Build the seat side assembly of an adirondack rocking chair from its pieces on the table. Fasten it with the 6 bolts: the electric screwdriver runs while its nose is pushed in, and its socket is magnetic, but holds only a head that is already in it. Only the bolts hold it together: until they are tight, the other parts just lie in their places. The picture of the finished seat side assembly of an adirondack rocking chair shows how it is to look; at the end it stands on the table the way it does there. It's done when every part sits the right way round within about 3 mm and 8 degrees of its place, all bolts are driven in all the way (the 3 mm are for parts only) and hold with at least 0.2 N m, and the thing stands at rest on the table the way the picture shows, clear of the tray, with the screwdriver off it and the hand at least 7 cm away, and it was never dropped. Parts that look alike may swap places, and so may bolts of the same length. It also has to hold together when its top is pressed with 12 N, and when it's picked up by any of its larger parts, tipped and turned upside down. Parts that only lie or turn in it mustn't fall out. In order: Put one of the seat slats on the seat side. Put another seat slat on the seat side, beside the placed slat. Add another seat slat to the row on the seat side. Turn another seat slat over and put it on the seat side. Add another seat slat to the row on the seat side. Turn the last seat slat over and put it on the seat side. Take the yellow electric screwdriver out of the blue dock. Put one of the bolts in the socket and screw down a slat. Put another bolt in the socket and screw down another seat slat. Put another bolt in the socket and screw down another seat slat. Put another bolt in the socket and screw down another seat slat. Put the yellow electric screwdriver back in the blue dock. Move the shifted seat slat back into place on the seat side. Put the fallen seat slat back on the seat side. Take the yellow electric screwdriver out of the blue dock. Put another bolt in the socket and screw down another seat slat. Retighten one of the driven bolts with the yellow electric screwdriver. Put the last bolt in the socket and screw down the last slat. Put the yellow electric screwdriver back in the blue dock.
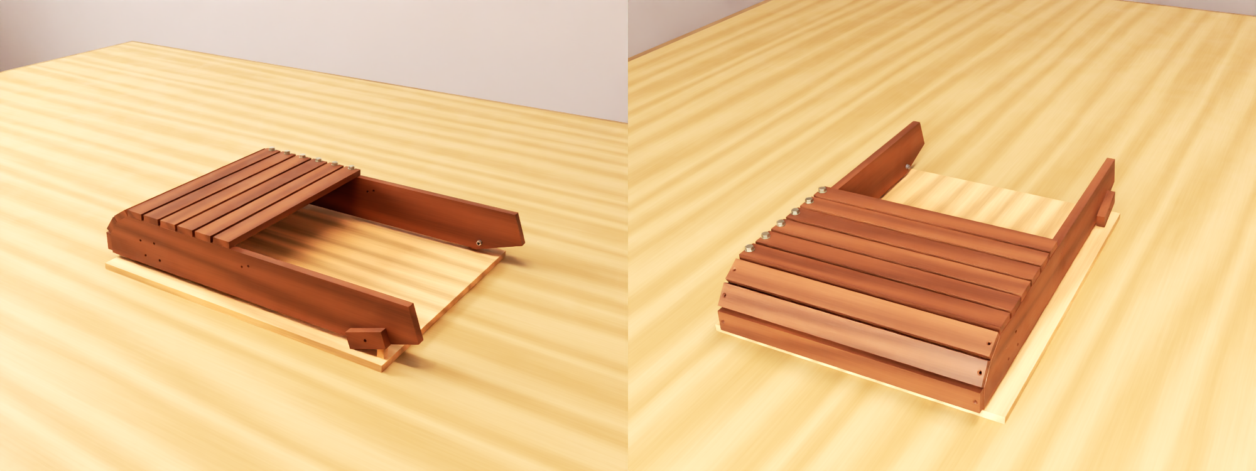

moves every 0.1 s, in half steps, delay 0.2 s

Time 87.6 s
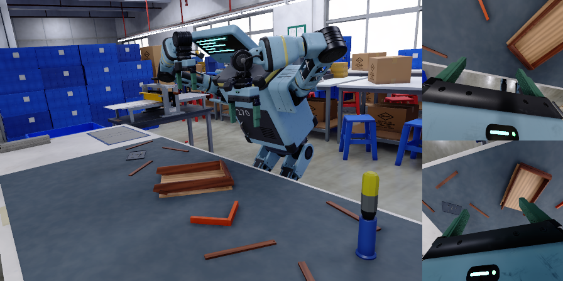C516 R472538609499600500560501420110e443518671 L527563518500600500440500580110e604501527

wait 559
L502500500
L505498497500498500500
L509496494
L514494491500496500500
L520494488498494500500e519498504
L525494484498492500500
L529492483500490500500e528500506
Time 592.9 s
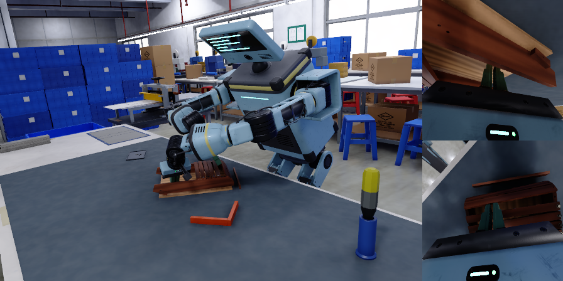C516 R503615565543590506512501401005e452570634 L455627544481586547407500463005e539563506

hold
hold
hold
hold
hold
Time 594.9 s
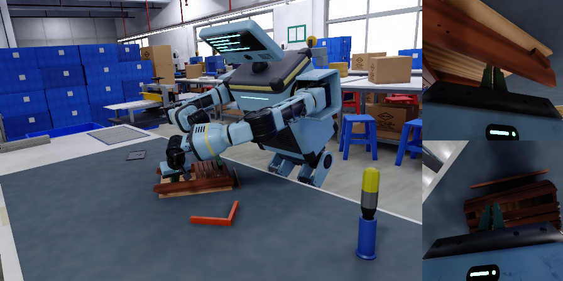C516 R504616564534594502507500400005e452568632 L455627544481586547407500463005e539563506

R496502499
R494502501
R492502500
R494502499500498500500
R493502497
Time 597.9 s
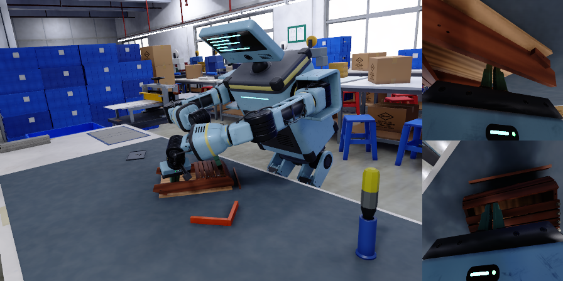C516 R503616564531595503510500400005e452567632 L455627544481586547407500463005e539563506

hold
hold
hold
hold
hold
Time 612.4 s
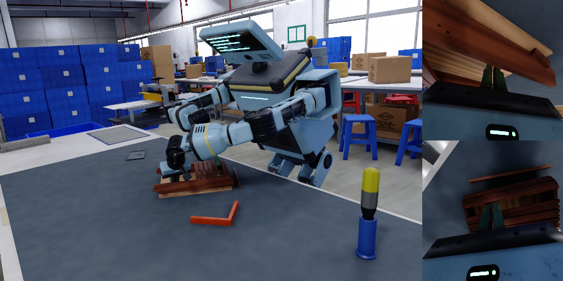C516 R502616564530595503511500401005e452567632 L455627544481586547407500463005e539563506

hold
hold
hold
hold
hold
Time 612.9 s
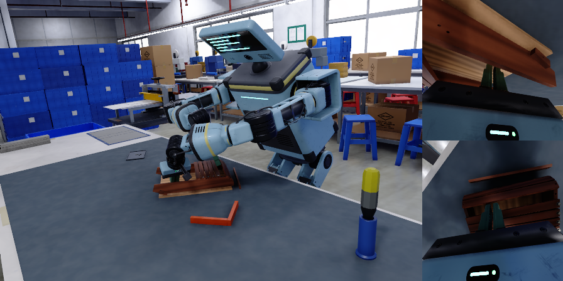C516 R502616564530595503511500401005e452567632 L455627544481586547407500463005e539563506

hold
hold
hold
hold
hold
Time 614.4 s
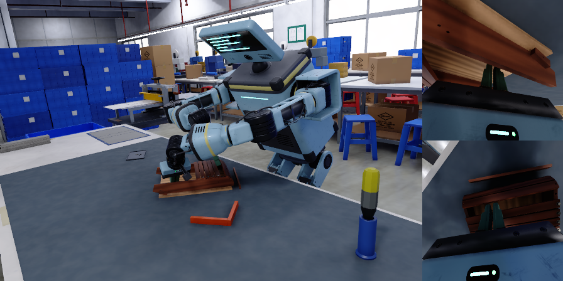C516 R502616564530595503511500401005e452567632 L455627544481586547407500463005e539563506

R500500498 L502522502
R504496499 L502510502
R508484498 L502490502e500486498
R508462500500502500500 L502464500
R516452499505514503500 L503434495
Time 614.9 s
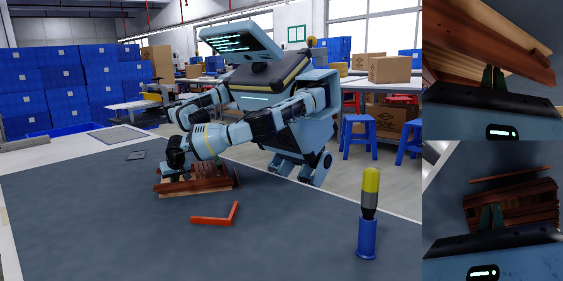C516 R503615564530595503510500401005e452566632 L455627544482587547407501463005e539562506

R533462493512540510500 L506416490
R546480488518564515504e513468456 L509410486e512446479
R556498484518576517500 L510412488
R559510481516582517504 L512410487
R559514479514584517500 L515406484498502498500
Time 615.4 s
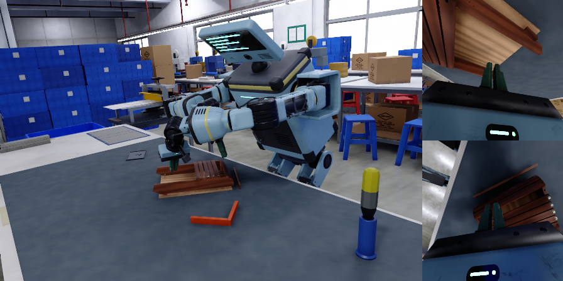C516 R512607562522598503468510406008e455559622 L457605542481587546407500463005e542549501

R557514481512586518503 L520402477496502499504e518440488
R558514485510586518500 L525406474493500497500
R557514488505584515500 L534412470493500495503
R553514489503578514500 L542418466490500494500
R543506489501564512500 L550416458489500496504e540444479
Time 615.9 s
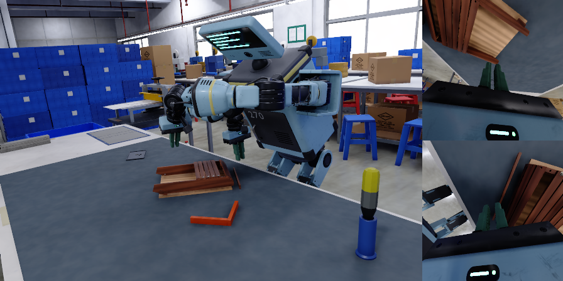C516 R528611557507600501409506459013e466556606 L463579536484589542407500463011e548535497

R531504491500546510500 L564430447487500495500
R517502494501526504505 L577450438484500493506
R505498497500510502500 L580468436482500494500e567468467
R500500500500502500497 L585488430482500492506
L585500428481500490500
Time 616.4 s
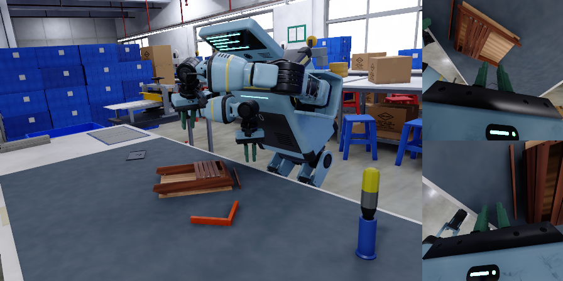C516 R536612555500600500400500495018e472556599 L479563523487594531407499463021e559524491

R500500500 L582508427481500490506e568490473
L580514427480502492500
L577522432480502492504
L573538439482500492500
L568556444484500491504e557518481
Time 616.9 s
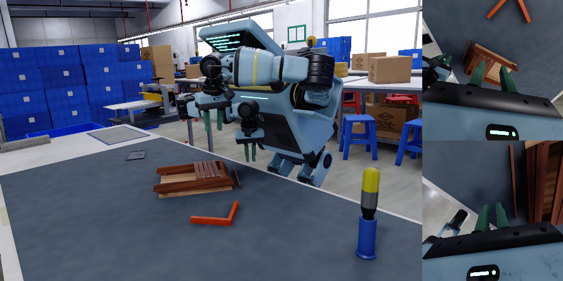C516 R536612555500600500400500495015e472557599 L504565502495599512407499463037e582521481

Re500492498 L559568450488500492500
L545560462491500496500
L531544475493500497500
L517528486496500499500
L505512495
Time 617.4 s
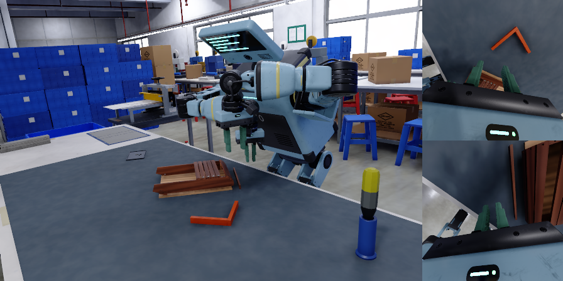C516 R536612555500600500400500495015e472556598 L518580490500600501407500463041e595527477

L500502500500500498504
hold
L500500500500500500500
L500500500500500500497
hold
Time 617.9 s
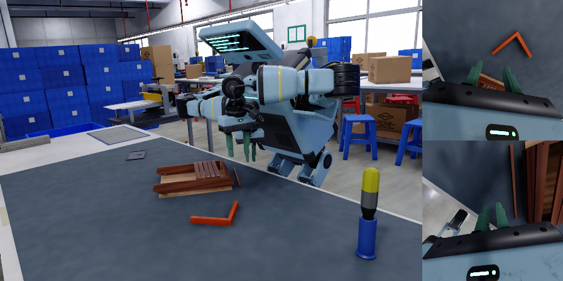C516 R535612555500600500400500495015e472556598 L519581489501600500407501463045e595528477

hold
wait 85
R496502501
R485506507
R472508514
R463512518
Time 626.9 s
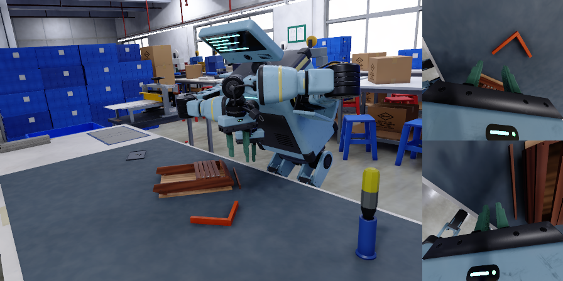C516 R535612556500600500400500495015e471556599 L519581489501600500407501463042e595528477

R459514519
R455516520
R457520520
R465524518
R476526513
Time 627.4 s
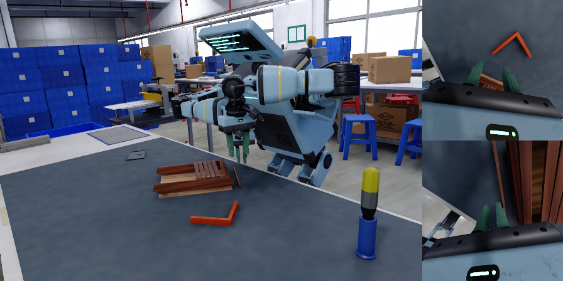C516 R525615560500600500400500495015e464557607 L519581489501600500407500463042e595528477

R487528505
R494528501
R498524500
R500518500
R500516500
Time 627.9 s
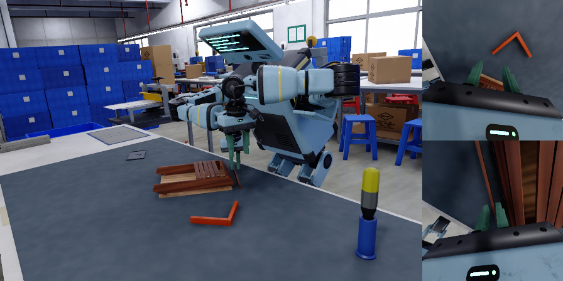C516 R519623563500600500400500495015e461562612 L519581489501600500407501463042e595528477

R500514500
R500510498
R500508498
R502508500
R502508500
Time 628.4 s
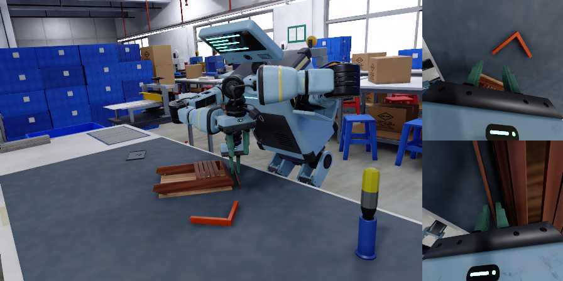C516 R519627563500600500400500495015e461563612 L519581489501600500407501463042e595528477

R500508498
R498506500
hold
R500502500
R502500500500500500485
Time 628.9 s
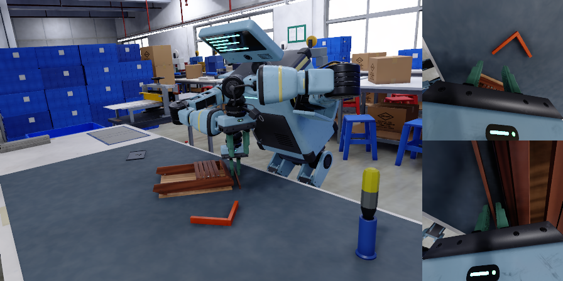C516 R519629563500600500400500495015e462565612 L519581489501600500407501463042e595528477

R500500500
R500500500
hold
hold
hold
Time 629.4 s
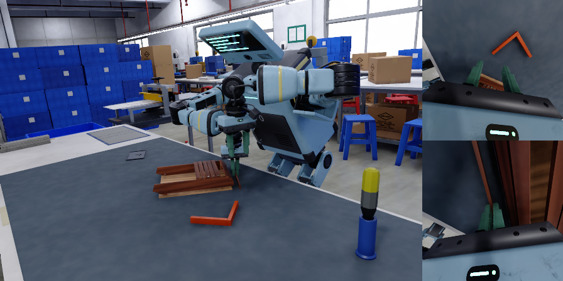C516 R519629563500600500400500495005e462565612 L519581489501600500407501463042e595528477

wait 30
R500494500 L498500502500506502500
R500480500 L493498506503518503500
R500460500 L488498513505538505500
R498442500 L480498523506560507500
R498430500 L474496530506576511500e486504501
R498426500 L470494531507584515500
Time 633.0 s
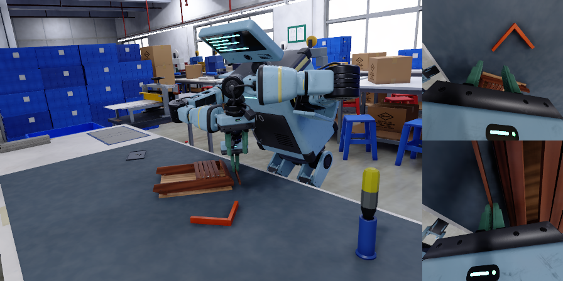C516 R519622563500600500400500495005e461562612 L517581491498600503401498483042e595529477

R496428499500502500500 L472494531508584517500
R493430497498506498500e492456508 L474496530506586517500e487512499
R478434493490518490500 L472496531505586521500
R454442485479534480500 L472496533503584524500
R433452482473550469500 L470498533501586524500e485514499
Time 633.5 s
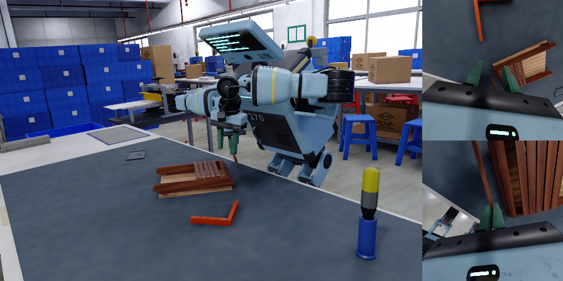C516 R518603562501600498400501498005e459551613 L509579500490599514420484558042e591531476

R419464483469560460500e453534621 L470496533498584527500
R408470481469564451500 L472496531496584529500e486514501
R410474481474562446500 L476500532496582529500
R413468478476556448500 L472490531495580534500
R425478484483546450500 L472498533495580534500
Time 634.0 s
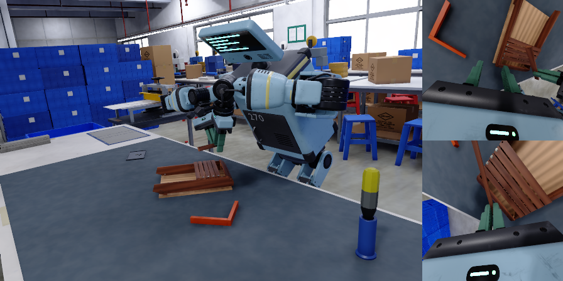C516 R495590557529588462423545546005e447559646 L501578509480594526500473596042e586536476

R443482490487532460500 L470494531491580535500e482514502
R464490494492520473500e503516532 L472492531490580537500
R483494496497512486500 L474492530489578541500
L472494531489576543500
L472502531487576542500
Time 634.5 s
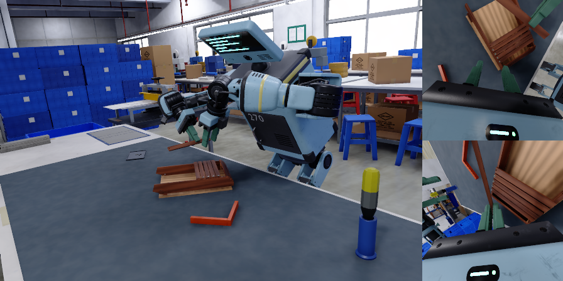C516 R482586554542572444456570557005e447566658 L494576517473589536567490574042e582540477

L470494531485574546500
L470494531484572549500
R500500500 L471494529484572549500e483522506
L471494529482570549500
R500500500500500498500 L472494531481568553500
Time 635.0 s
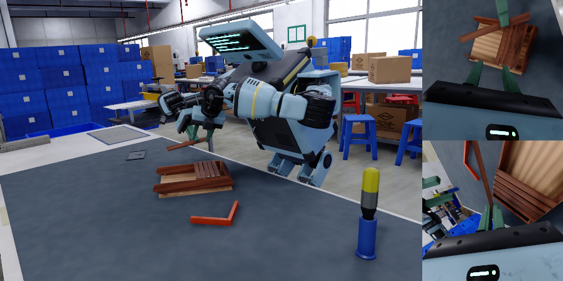C516 R482586554542571444457570557005e447565659 L485575526465581547593537504042e576548478

L474496530479566554500
L474496530478562552500e483522508
L479496525483550545500
L485494518488534531500
L492496508494518518500
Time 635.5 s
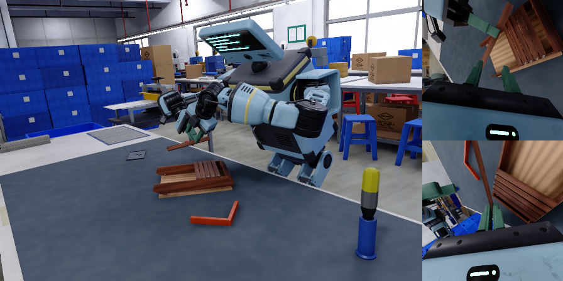C516 R482586554542571444458570557005e447565659 L479574534460573555557567452042e572554480

hold
hold
L500500500500500500500
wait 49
L498502502500500500495
L492512510
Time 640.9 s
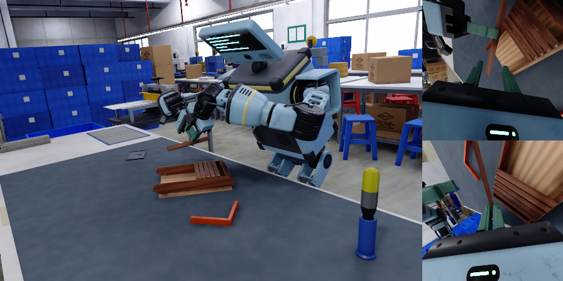C516 R482586554542571444458570557005e447565659 L477573535458571557542571443042e570556481

L486524519500500500493
L483532526
L484534528500500500496
L484532528
L483528524500498500500
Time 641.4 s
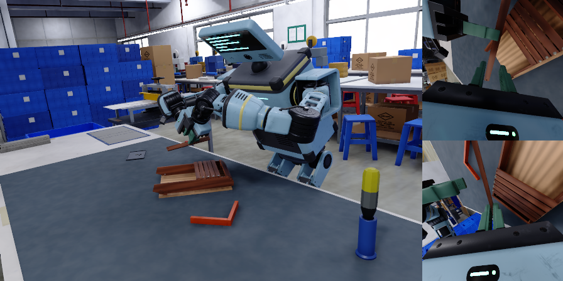C516 R482586554542571444458570557005e447565659 L474579540458571557542570443026e568558483

L488520519e487504507
L490514512
L495508507
L497504505
L497504505
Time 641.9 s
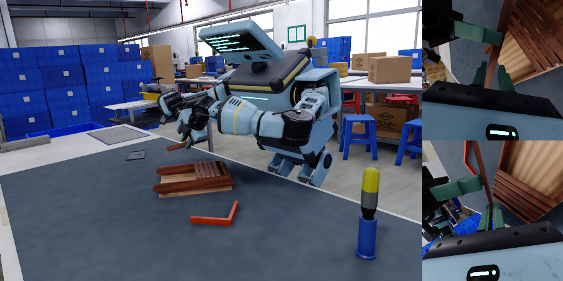C516 R482586554542571444458570557005e447566659 L470585545458571557543570443026e563561485

hold
L498502502
L498500500500500500482
hold
hold
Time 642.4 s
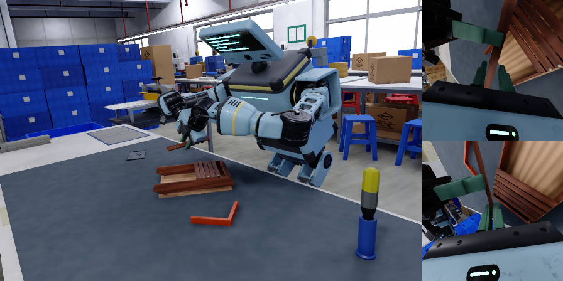C516 R482586554542571444458570557005e447566659 L470586546458571557543570443024e563561486

hold
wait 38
R500500500500500500525
hold
hold
hold
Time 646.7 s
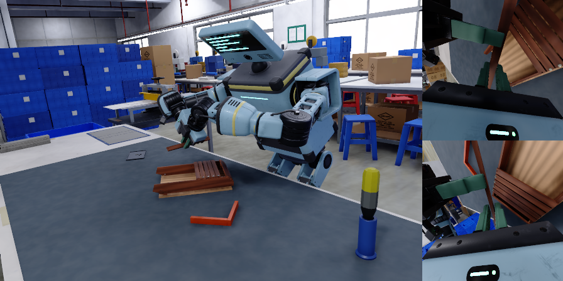C516 R482586554542571444458570557019e447566659 L470586546458571557543570443015e563562486

R498498502 L500502500
R493492508 L505508495
R489484515 L511516485
R480472529500500502500 L526530478501496494500
R470464541505500505500 L540544475499490486500
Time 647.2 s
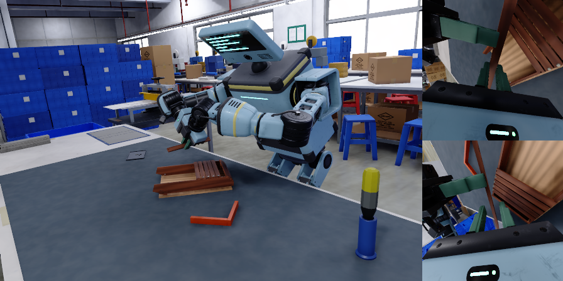C516 R481585555542571444458570557030e447565660 L470587545458571556543570443015e563562485

R455478555514500509500 L551542491491472469500e522480487
R445498565522500516500 L562534511485456452500
R438514575527500521500 L563522525480446447500
R433522580531500522500 L562518532478442447500
R433522580534500523500 L562516532475438452500e453448520
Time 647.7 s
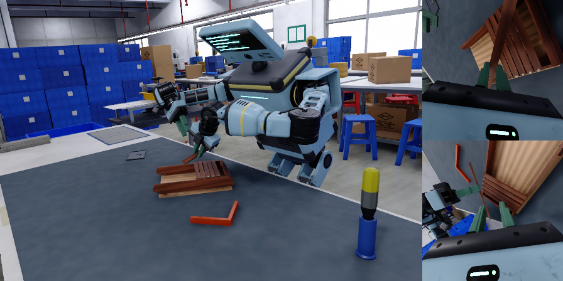C516 R468581571533583455451556566030e447557670 L485597544469587538577546457015e567557483

R433520580534500525500 L566520531474436456500
R433520580536500525500 L561526528472438465500
R433520578536500525500 L552534523473446471500
R438520573532500524500 L532540514482464481500
R445520567529500520500 L516544507492482492500
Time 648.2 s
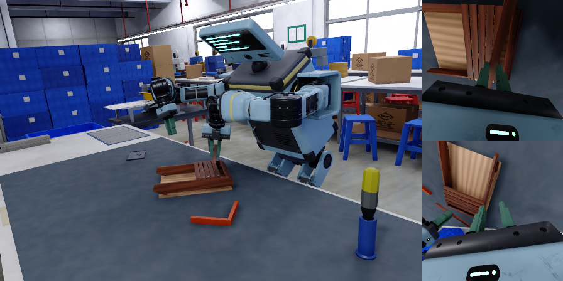C516 R451586591515597481442524578030e448553676 L500603551489599506599511499015e557548488

R459516548522500516500e503488512 L505540503498494498500
R471510529513500512500 L498532500
R485504516508500507500 L498520500
hold
hold
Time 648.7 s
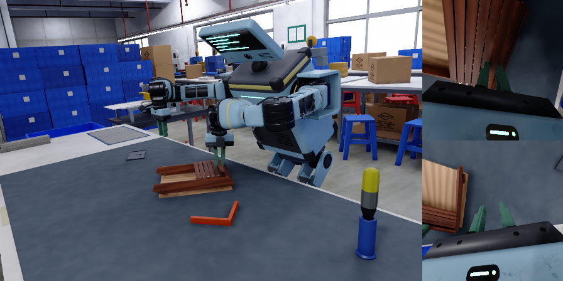C516 R439590605500600501441499581030e448550680 L503613553495600498599505511015e552552492

hold
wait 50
L502502498
L503504493
L502508491
L502510491
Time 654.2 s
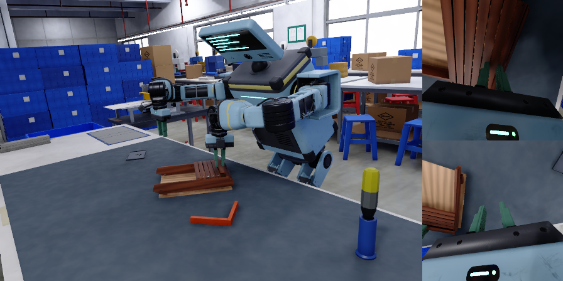C516 R439590605500600501441499580030e448550679 L503613552494600499599506511015e553552491

L503510493
L502508498e500496500
L500506500
L500504502
hold
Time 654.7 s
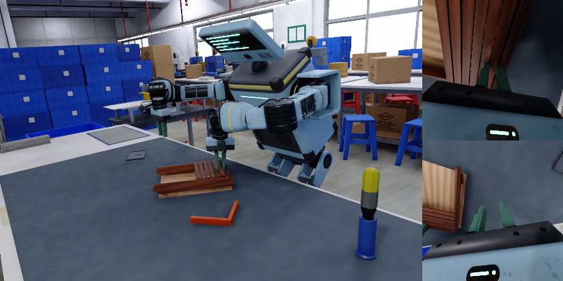C516 R440590605500600501441499580030e448550679 L504616551495600498599506511015e553552491

L502506502
hold
L502506500
hold
hold
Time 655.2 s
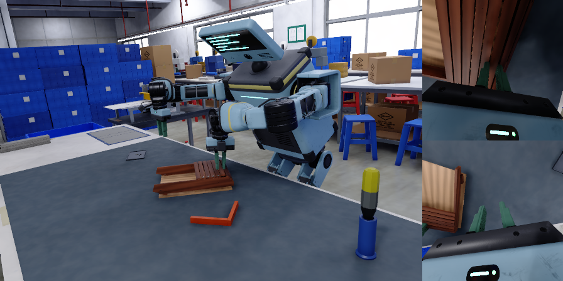C516 R439590605500600501441499580030e448550679 L504616551494600498599506511015e554552491

hold
hold
hold
hold
hold
